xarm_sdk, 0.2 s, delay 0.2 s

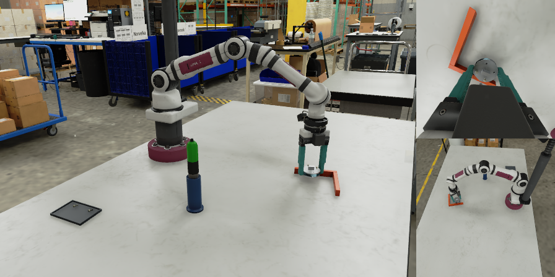R 528 37 33, 0 0 -100, -78 -63 0, 55. Camera 748 -943 504, -49 80 -35, 86 51 -3
arm.set_servo_cartesian([527.5, 36.8, 33.0, 179.9, 0.0, -51.1])
arm.set_gripper_position(587)

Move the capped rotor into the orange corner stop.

arm.set_servo_cartesian([527.5, 36.8, 12.4, 179.9, -0.1, -51.1])
arm.set_gripper_position(483)
